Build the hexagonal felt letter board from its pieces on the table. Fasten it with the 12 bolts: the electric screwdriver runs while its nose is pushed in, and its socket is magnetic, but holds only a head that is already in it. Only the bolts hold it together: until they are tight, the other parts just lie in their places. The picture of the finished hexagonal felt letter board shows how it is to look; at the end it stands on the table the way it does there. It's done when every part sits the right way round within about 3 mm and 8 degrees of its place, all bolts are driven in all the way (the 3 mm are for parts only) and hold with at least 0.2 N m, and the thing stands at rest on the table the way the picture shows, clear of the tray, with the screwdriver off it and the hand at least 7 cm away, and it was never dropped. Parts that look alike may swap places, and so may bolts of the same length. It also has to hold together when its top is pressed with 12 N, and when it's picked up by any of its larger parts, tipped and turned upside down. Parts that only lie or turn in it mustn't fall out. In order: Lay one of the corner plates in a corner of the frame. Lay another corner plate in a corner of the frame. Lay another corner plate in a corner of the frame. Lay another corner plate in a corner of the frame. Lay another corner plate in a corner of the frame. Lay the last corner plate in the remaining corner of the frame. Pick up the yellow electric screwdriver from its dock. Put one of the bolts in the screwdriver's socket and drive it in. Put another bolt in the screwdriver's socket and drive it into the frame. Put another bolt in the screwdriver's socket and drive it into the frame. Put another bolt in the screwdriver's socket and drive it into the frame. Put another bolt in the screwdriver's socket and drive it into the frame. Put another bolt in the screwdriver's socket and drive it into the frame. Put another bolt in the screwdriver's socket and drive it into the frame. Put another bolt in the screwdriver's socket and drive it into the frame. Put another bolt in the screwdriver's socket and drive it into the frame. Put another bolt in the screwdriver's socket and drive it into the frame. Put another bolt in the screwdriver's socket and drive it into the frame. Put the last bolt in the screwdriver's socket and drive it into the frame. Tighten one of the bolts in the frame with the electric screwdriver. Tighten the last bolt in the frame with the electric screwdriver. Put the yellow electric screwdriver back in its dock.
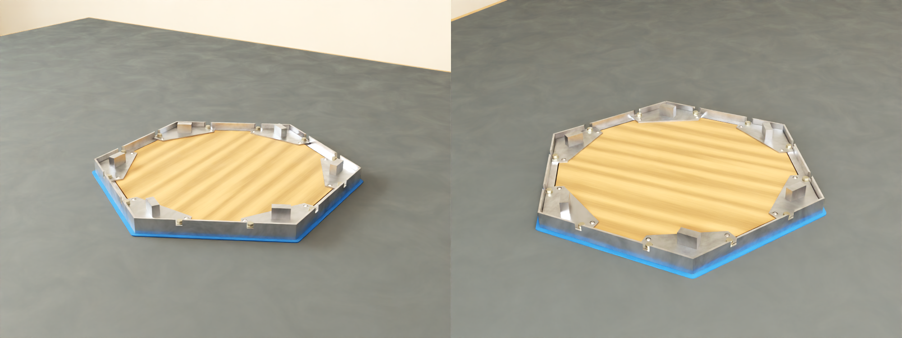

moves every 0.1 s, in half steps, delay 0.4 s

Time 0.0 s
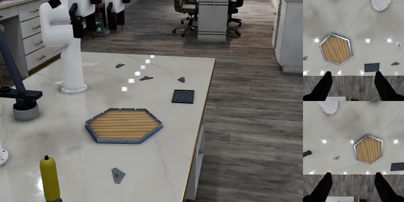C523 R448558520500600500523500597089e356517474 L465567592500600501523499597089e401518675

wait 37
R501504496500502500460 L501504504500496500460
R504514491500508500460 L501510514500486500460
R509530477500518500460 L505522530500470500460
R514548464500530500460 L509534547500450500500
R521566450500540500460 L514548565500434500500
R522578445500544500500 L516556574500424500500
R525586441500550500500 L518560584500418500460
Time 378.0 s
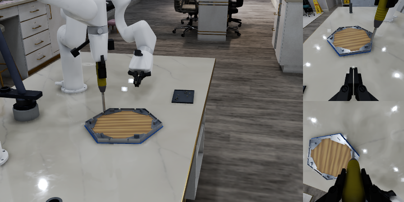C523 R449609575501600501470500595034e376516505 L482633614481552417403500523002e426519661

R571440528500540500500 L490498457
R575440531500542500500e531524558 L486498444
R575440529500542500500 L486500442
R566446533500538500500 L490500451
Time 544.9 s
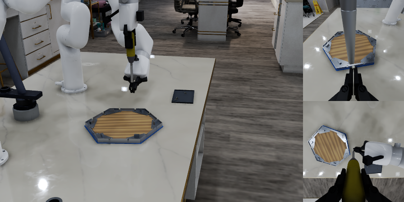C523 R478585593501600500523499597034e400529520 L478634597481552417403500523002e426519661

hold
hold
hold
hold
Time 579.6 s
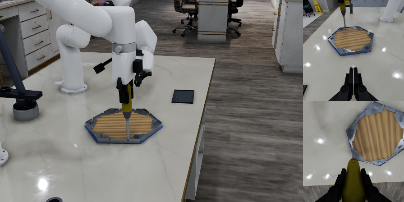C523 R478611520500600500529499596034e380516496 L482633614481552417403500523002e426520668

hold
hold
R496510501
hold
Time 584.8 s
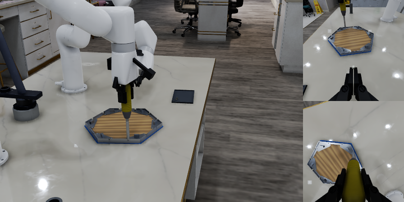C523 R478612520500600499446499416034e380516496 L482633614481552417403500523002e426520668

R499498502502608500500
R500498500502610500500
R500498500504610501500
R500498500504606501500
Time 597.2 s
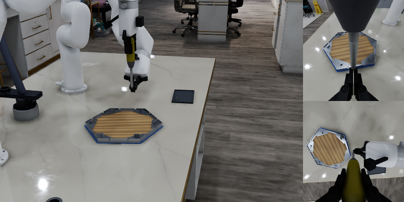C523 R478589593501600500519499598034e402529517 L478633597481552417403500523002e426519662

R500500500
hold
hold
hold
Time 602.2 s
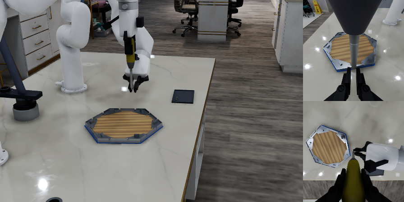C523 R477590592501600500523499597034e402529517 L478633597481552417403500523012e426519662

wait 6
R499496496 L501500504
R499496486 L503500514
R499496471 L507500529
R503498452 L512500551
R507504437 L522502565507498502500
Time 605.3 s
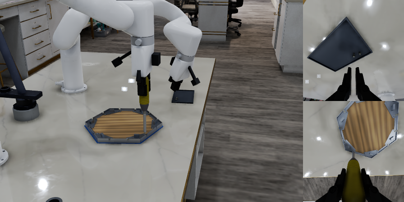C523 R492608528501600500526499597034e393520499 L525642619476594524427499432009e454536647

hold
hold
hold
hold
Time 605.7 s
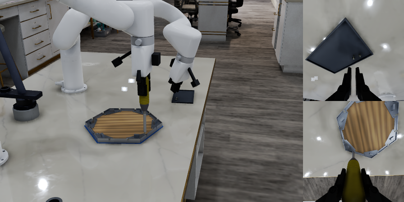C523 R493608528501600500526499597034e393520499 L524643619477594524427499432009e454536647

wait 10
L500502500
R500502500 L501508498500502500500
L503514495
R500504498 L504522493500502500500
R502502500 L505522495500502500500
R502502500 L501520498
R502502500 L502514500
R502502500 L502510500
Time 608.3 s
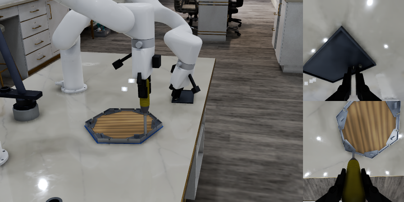C523 R493610528501600500526499597034e394521499 L525650618477594525425499433009e457540646

R500502498 L500500500500500500495
R500504498
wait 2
R498502500
hold
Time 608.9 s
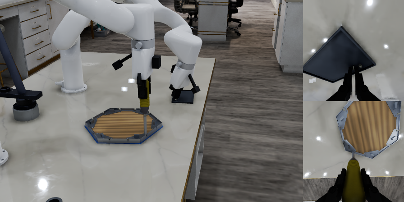C523 R493611528501600501526499597034e394521499 L525650618477594525425499433006e457540646

hold
hold
hold
R500504498
R500506498
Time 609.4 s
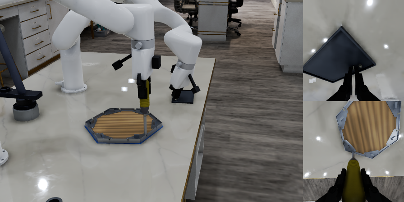C523 R493611528501600501526499597034e394520499 L525650618477594525425499433006e457540646

R500510498499500502500
R500512498
R498512499
hold
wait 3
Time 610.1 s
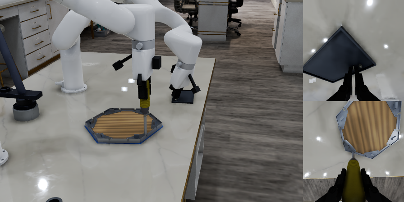C523 R493611528500600501526499597034e395521499 L525650618477594525425499433006e457540646

R497510497
hold
hold
hold
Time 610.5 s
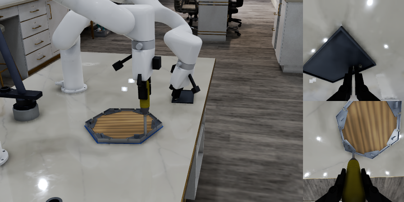C523 R493611528501600501526499597034e395521499 L525650618477594525425499433006e457540646

hold
R496510499
hold
hold
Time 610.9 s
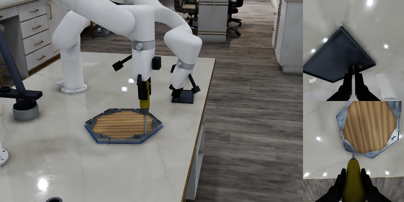C523 R493612528501600501525499597034e395521499 L525650618477594525425499433006e457540646

hold
hold
hold
hold
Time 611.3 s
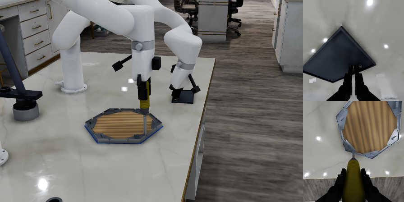C523 R493612528501600501526499597034e394521499 L525650618477594525425499433006e457540646

R497510497
R497512497
hold
hold
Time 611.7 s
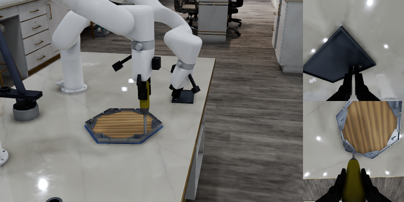C523 R493612528501600501526499597034e394521499 L525650618477594525425499433006e457540646

hold
R500510498
R500508498
R500502498
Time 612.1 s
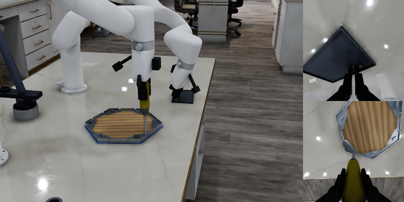C523 R493612528501600501526499597034e395521499 L525650618477594525425499433006e457540646

R498496500500500498500
R499496502
R500496502
R502498501
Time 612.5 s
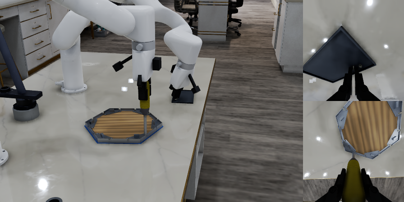C523 R493612528500600501526499597034e395521499 L525650618477594525425499433006e457540646

hold
hold
hold
hold
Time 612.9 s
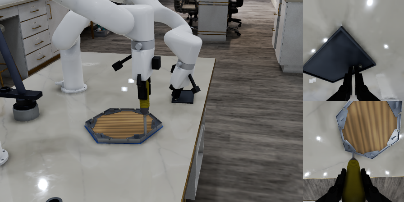C523 R493612528501600500525500597034e395521499 L525650618477594525425499433006e457540646

hold
hold
hold
hold
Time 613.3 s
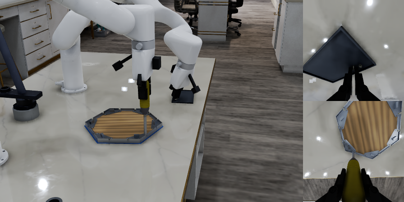C523 R493611528501600500525500597034e395521499 L525650618477594525425499433006e457540646

hold
R500502502
R502510501
R502516501500500500500
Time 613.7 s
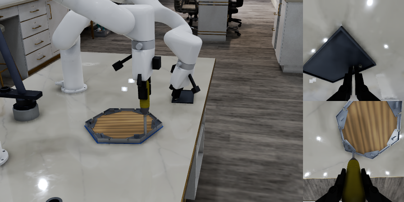C523 R493611528501600500525500597034e395521499 L525650618477594525425499433006e457540646

R500508502
R499494502501508498500
R498494500501546498500
R500496500501584498500
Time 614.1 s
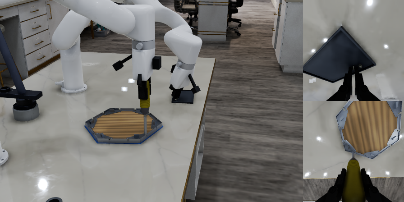C523 R493612528500600500525500597034e395521499 L525650618477594525425499433006e457540646

R500496500501606498500
R500496500500606498500
R500496500502606500500
R500496500502610500500
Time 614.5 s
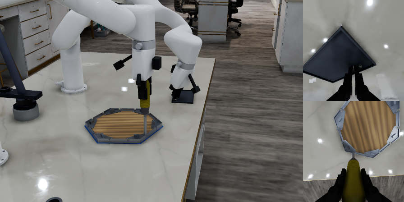C523 R493612528500600500538500592034e395521499 L525650618477594525425499433006e457540646

R500496500501610498500
R499496502500608498500
R500496500502610500500
R502496500502610500500
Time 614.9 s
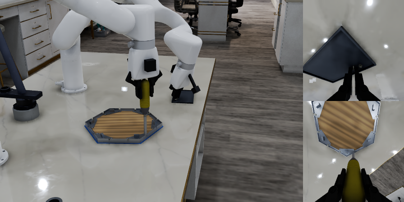C523 R493612528500600499596500528034e395521500 L525650618477594525425499433006e457540646

R500496502500606500500
R500498502500608498500
R500498500501608498500
R502498500502608500500
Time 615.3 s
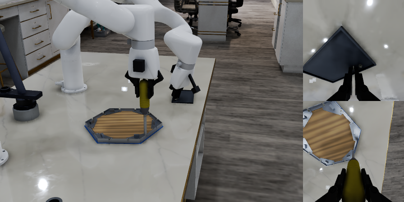C523 R494612528500600499587499450034e394521501 L525650618477594525425499433006e457540646

R502498501500608498500
R500498502500610498500
R500498500501608498500
R502498500501610498500e495500512
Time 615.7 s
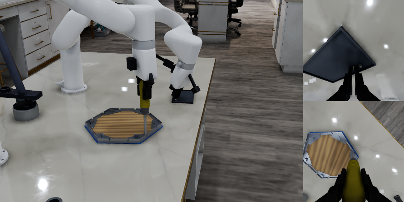C523 R494612528499600498534499406034e394521502 L525650618477594525425499433006e457540646

R503498503500610498500
R501498504500610498500
R500498502501608498500
R500498500501608498500
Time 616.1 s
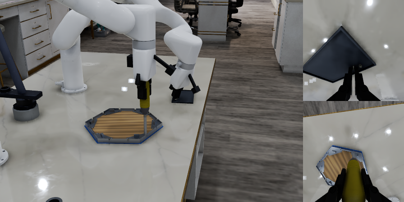C523 R493612527498600499456499410034e394521503 L525650618477594525425499433006e457540646

R500498502501608498500
R500498500500608498500
R502498500502608500500
R502498500502600500500
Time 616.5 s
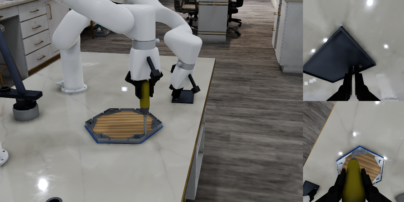C523 R493612527498600500402498479034e394521506 L525650618477594525425499433006e457540646

R500498502500562500500
R500502502500524498500
R500510500
R501516498502500500500
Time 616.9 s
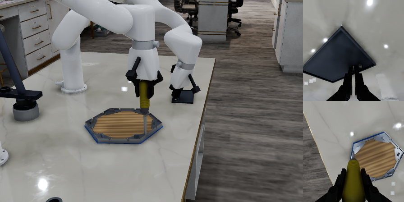C523 R493612528499600501413499549034e393521506 L525650618477594525425499433006e457540646

R501506498
R500492498
hold
hold
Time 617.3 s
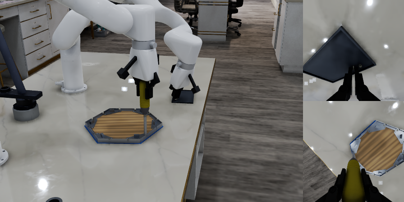C523 R493612528499600500430499571034e393521507 L525650618477594525425499433006e457540646

hold
hold
hold
R502498500500500498500
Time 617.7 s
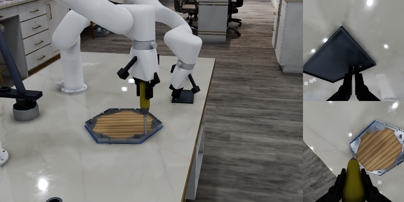C523 R493612528500600501429499571034e393521507 L525650618477594525425499433006e457540646

hold
hold
hold
hold
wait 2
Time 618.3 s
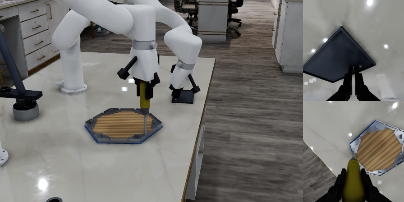C523 R493612528499600501429499571034e393521507 L525650618477594525425499433006e457540646

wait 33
R500496500
R500494500 L500492500
R500486500 L500486500
R500470500 L511484502
R500456502500494498500 L517490504
R497454511500474500500 L516502506
R493458522498450500500 L507512504
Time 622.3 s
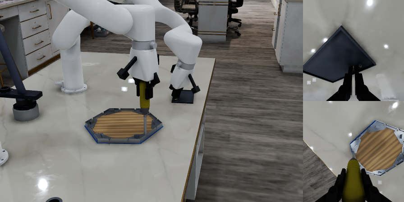C523 R493612528500600501429499571034e393521507 L525650618477594525425499433006e457540646

R489468531498422500500 L501516504
R487482538500404500500 L502510501500500498506
R487486538500396500500
R487484540500394500500 L498504500
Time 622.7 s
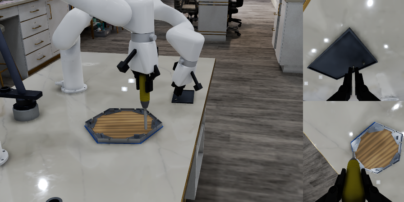C523 R493603529501600501421500561034e390520505 L528648618477594525425499433006e458541646

R485482541500392500500
R486486536498394500500 L500498500
R490484533500392500500 L500488500
R488484536500390500500 L500478500501494498495
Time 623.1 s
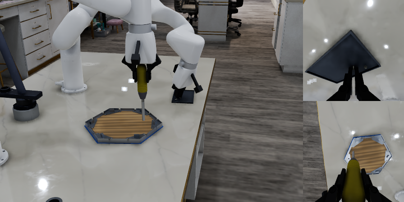C523 R490599535500600501400500506034e390520505 L528650619477594525425499434007e459541646

R488486536500394500500 L502476500502476491500
R487484538500392498500 L501484498502456483500
R489488538500394498500 L503488497503436477505e481480507
R491488539500392500500 L506486492502422473500
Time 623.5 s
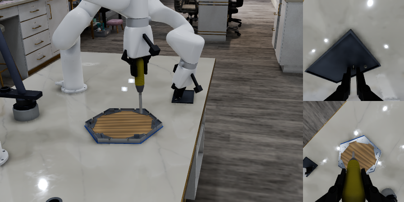C523 R488596543500600500427500431034e389519505 L528649619477594525425499433012e458541646

R489488540498392500500 L507486494502418473500
R486488536500392500500 L505488495500416475500
R487486538500390500500 L505484497498414476500
R488486536500394500500 L504484499497414478500
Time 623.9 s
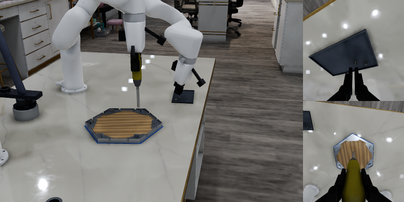C523 R486593553501600500507500400034e390520506 L529645618482597519456509411005e454536647

R485486539500392500500e499502513 L503486495493414481500
R487484538500394498500 L502486491492416483500
R487486538500394498500 L505486495490414484500
R487488538498394500500 L507488494488414486500
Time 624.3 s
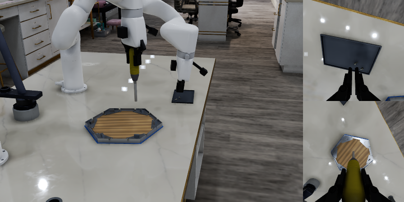C523 R483591561500600499577499437034e391520507 L531642618491599510519512403006e448531646

R487486538498394500500 L505490495487416489500
R489484540500394500500 L505488497486414491500
R488484536500398500500 L504484493482414494500
R488488534500404500500 L502486493481414496500
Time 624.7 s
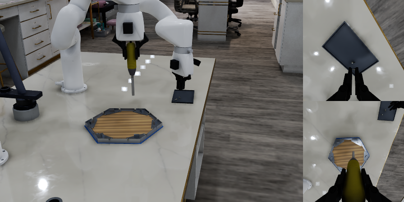C523 R480589569501600500600499501034e390521509 L531639617499600502569502428006e444528646

R491490529500418500500 L503486495479414497500
R495492522500436500500 L504490493479418499500
R496496515500456500500 L505496497478420501500
R496496509500474500500 L502508493478430503500
